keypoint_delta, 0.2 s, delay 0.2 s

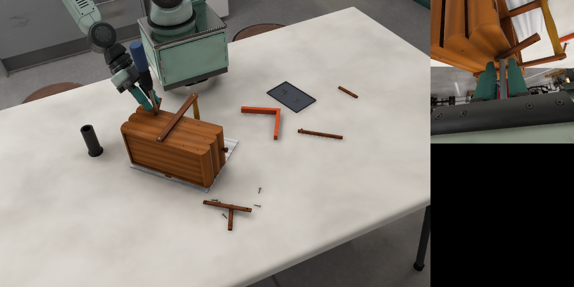R -240 733 914, 53 74 -40, 60 0 80, 21. Camera 920, -5 70 71, 100 8 0

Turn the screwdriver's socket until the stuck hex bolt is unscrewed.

R500500500513500517487500483
